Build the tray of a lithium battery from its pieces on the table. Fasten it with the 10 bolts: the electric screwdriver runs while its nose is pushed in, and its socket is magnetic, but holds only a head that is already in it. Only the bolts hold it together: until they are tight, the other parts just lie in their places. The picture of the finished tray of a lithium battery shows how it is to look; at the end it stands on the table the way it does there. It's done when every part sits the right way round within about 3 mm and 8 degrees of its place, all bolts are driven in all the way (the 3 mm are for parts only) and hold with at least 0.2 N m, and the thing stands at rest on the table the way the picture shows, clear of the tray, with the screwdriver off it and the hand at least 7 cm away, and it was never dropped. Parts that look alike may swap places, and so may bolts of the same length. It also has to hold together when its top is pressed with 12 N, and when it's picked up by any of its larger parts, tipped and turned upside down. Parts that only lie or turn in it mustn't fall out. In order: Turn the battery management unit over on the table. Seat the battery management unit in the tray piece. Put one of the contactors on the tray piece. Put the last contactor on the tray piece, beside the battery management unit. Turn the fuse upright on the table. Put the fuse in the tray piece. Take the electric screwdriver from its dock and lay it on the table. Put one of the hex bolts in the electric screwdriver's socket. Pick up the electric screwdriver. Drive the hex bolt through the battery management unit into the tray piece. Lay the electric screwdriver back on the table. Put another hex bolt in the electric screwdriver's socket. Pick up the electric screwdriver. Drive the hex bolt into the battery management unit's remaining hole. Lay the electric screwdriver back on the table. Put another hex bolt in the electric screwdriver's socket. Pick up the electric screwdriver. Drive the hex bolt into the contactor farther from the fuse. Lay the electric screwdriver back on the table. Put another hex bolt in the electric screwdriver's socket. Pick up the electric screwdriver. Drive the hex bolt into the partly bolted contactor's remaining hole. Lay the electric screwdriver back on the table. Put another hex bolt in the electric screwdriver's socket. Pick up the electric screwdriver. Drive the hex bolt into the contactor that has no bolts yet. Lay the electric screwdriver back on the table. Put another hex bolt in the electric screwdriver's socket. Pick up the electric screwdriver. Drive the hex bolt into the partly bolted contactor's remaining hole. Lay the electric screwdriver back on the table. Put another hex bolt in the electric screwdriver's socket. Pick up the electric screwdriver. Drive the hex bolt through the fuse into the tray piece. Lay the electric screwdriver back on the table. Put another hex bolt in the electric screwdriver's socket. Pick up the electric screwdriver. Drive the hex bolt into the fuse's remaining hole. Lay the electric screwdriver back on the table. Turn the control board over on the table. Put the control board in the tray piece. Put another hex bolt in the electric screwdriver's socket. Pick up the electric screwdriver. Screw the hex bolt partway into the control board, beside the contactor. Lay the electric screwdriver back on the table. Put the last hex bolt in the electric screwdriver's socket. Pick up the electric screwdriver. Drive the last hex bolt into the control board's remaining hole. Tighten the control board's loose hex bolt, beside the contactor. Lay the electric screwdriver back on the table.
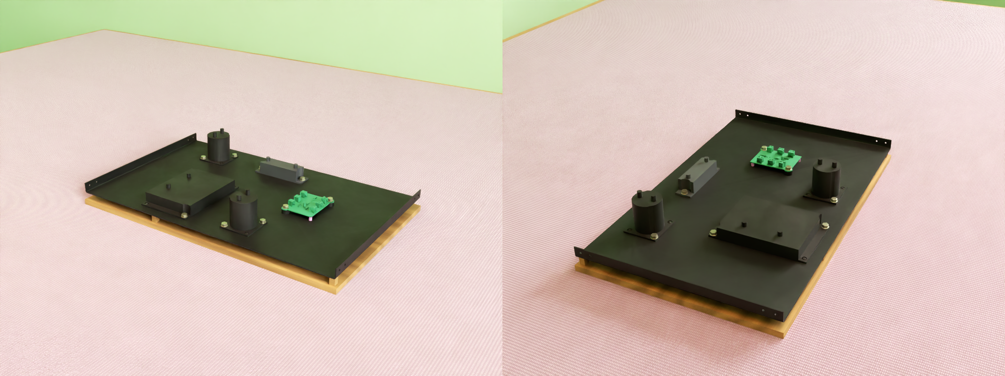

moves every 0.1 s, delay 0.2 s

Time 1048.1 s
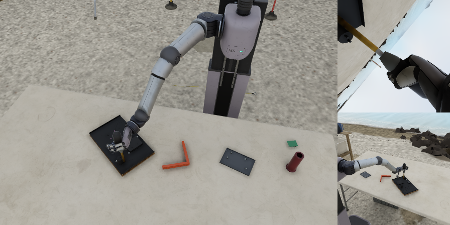C549 R434738406406519471528496404000t512536599i517539604m505539601r489539602e502675482

R501465501
R502464500
R502473500
R502484501
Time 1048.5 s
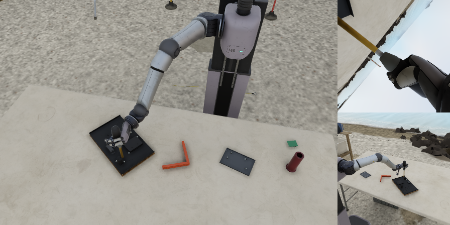C549 R434727406406519471529496404000t512536599i517539604m505539601r489539602e501665483

hold
hold
hold
Ri498480488
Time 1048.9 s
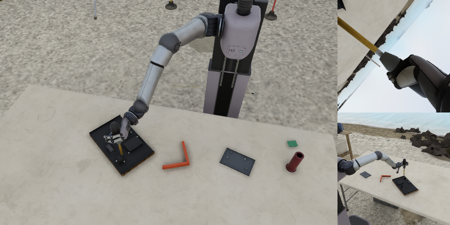C549 R434723406406519471528496404000t512535599i517539604m505539601r489539602e501662483

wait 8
Rt503517493
hold
hold
R502496501t503517492
R502487501
R501477501
R501478501i498479487
hold
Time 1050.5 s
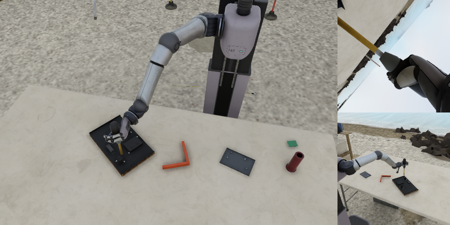C549 R434721406406519471529496404000t512535599i517539604m505539601r489539602e501660483

hold
R501497501
Rt503516493
hold
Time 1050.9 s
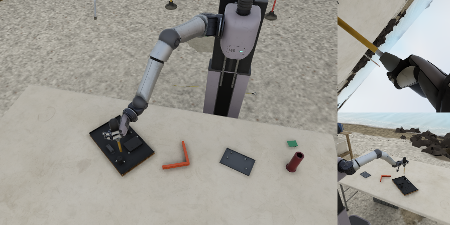C549 R434718406406519471528496404000t512535599i517538604m505539601r489539602e501657484

hold
B495502500
B483506499
B469511498
B461514498
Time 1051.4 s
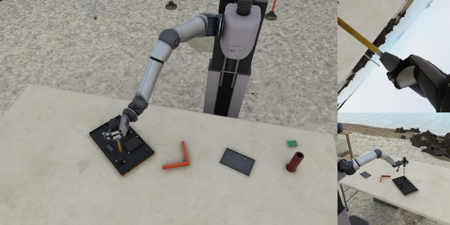C549 R434718407406519471528497404000t512535599i517538604m505539601r489539602e503657487

B462513499
B472509499
B487504499
hold
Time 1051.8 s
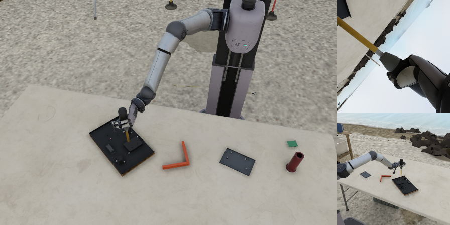C549 R443716422406519472528496404000t512535599i517538604m505539601r489539602e509657499

hold
hold
hold
hold
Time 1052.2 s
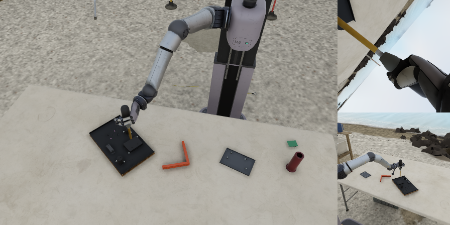C549 R443718423406519472528497404000t512535599i517538604m505539601r489539602e511657501

Ri498478486
R501499500
hold
hold
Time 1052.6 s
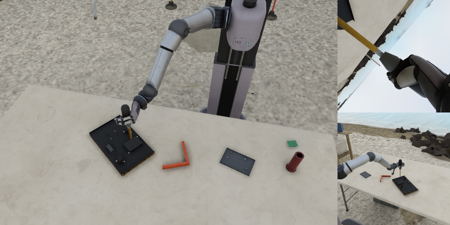C549 R444718424406519472528496404000t512535599i517538604m505539601r489539602e511657501

hold
hold
hold
hold
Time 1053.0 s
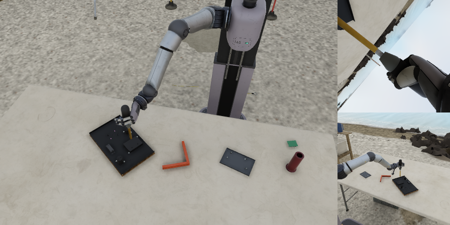C549 R444718424406519472528496404000t512535599i517538604m505539601r489539602e511657502

R507498503501502497500
R524499511502506491500t503515494
R541499518504511484500
R553498523504514480500
R557498525504516478500t503516493
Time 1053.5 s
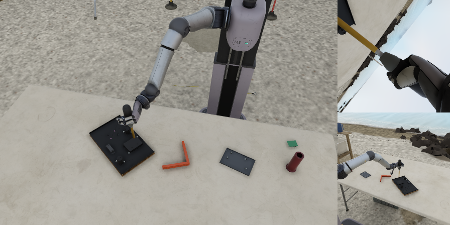C549 R450718427407528478522496403000t512535600i517538604m505539601r489539602e514651501

R558498526503516478500e527461502
R558499526503516477500
R557497527502516477500
R556497527500517477500
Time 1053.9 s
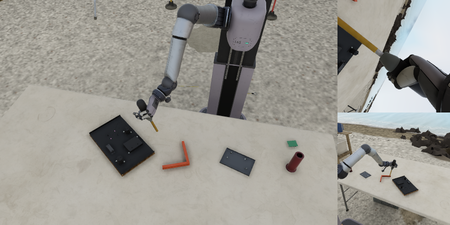C549 R469719436414552495503496400000t512535600i517538604m505539601r489539602e523637502

R555497527499517477500e520472511
R553502526498517476500
R549509525496518475500
R545518523494519474500
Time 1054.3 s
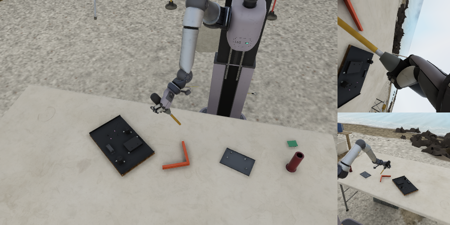C549 R488720445432573510483497402000t512535600i517538604m505539601r489539602e530627505

R539528520492520473500
R534536518491520472500
R531542517489521472500t503515494
R530546518487521472500
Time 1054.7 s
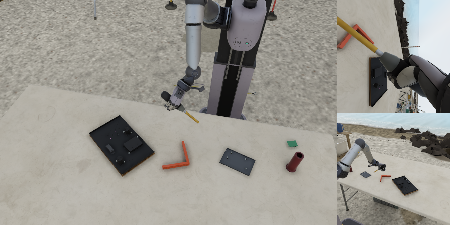C549 R502730452461591515460498408000t512535600i517538604m505539601r489539602e526627507

R530546518484521474500
R528546519484520476500
R524545518485518480500i498478486
R518544515487514485500e468553507
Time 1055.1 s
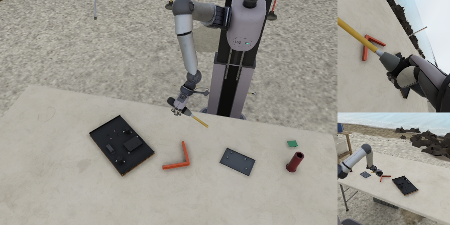C549 R513747458493600504438499422000t512535600i517538604m505539601r489539602e512640509

R512543511491509490500
R507541508494505494500
R505541505
R504537503499501499500
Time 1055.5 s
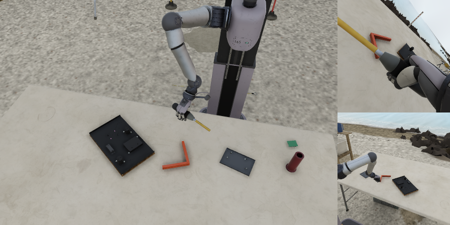C549 R519763462507599492428500431000t512535600i517538603m505539601r489539602e503657510

R503524502
hold
R502501501
hold
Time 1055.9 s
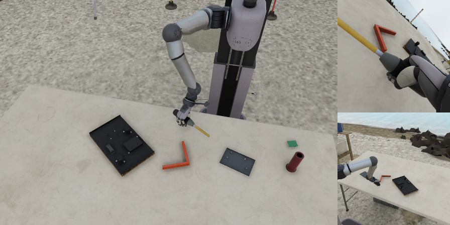C549 R519773462508599492427500432000t512535600i517538603m505539601r489539602e504665507

hold
hold
Ri498478485
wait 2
R500499500i498479486
R499501500
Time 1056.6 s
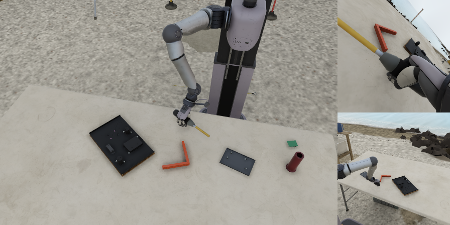C549 R520774463508599491427500431000t511534600i517537603m505539601r489539602e504666507

R499503500
R500504500
R501505500
R501505500
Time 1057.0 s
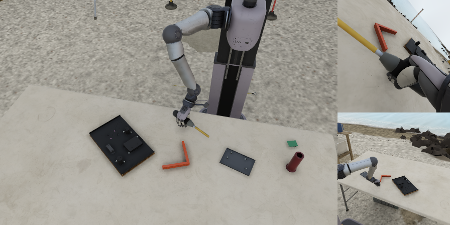C549 R519775462508599492427500431000t511534600i517537603m505539601r489539602e505667506

R501504500
R501504500
R501504500
R501505500
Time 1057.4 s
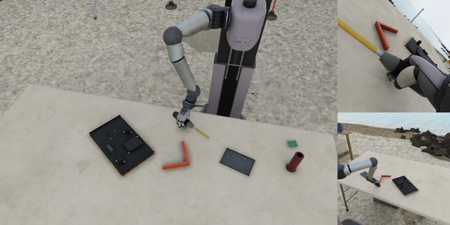C549 R519777462508599491427500431000t511534600i517537603m505539601r489539602e505669506

R501505500
R501505501
R501498501
Rr500501502
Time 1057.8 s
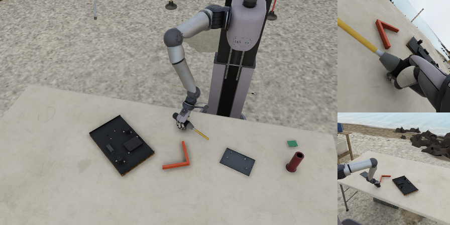C549 R519779462508599491427500431000t511534600i517537603m505539601r489538601e506670505

hold
R501498501
Rr501497498
Rr501497498
hold
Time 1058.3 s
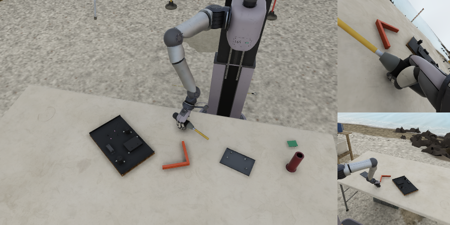C549 R519779462508599492427500431000t511534600i517537603m505539601r490538602e506670505

R501499500t504514495i498481488r500499500
Rt502507498i499491495m500499499
Rt500499500i500501500m500501500r500501500
R501498501t500498500i500501500m500502500r500503500
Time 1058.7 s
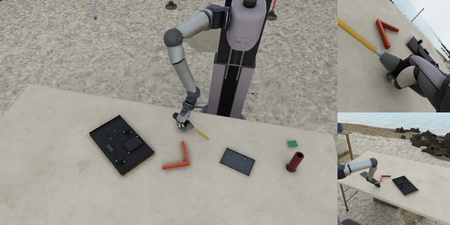C549 R519779462508599492427500431000t511534600i517537603m505539601r490535601e506670505

Ri500501499m500502500r500504500
hold
Rt500498501i500502500m500504501r500504501
Rt500497501i500504500m500505501r500505501
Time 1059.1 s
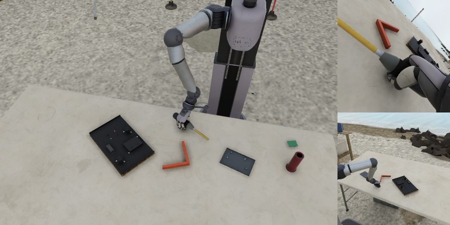C549 R519779462508599492427500431000t511532600i517540603m505541601r490538600e506670505

Rt500497501i500504500
Ri500503500r499505501
Rt500499500i500502500m501502500r499505501
Rt500495502i500509501m500506502r499513501
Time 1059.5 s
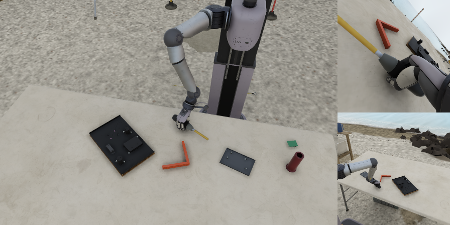C549 R519779462508599492427500431006t511527602i518545603m505546602r490542601e506670505

Rt501493502i500511501m499507502r500513501
Rt502490502i499513500m499508502r499518500
Rt502492501i499509500m499508502r500514500
Rt502492501i500503501m499510502r500511500
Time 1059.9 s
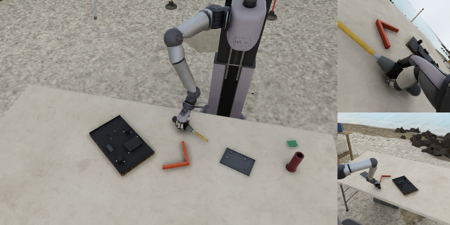C549 R519779462508599491427500431019t511521604i518555605m504551603r490553601e506670505

Rt501493500i501501501m498512502r500502501
Rt501494500m499512502r500498501
Rt500499500i500502500m499512501r500498501
Rt499504500i500503500m499511501
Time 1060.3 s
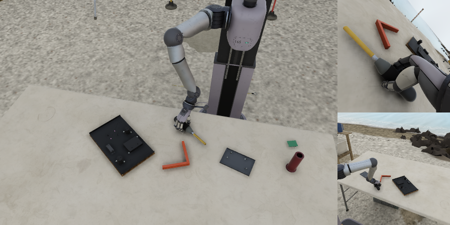C549 R519779462508599491427500431035t513512605i517561605m503558604r489565602e505670505

Rt499503500i500505500m500512501r500504500
R501501500500500500500i500504500m500510501
hold
hold
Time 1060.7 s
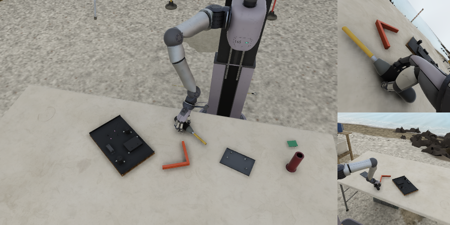C549 R519778462508599491427500431042t513512605i518565605m503568605r489565602e505670505

Rm500504501
Rm500503501
Rm501502501
Rm501501501
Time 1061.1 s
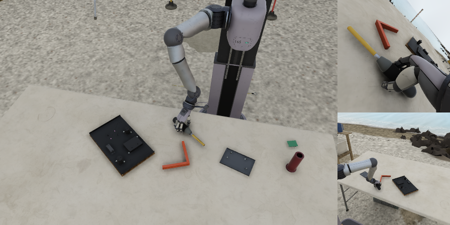C549 R519778462508599491427499432045t513512604i518566605m503571605r489567602e505670505

Rm501500501
Rm500499501
R502499500t500495500i500505500m500505501r500505500
R502495500501499500500
R502489500502499501500t500492500i500508500m501509501r500508500
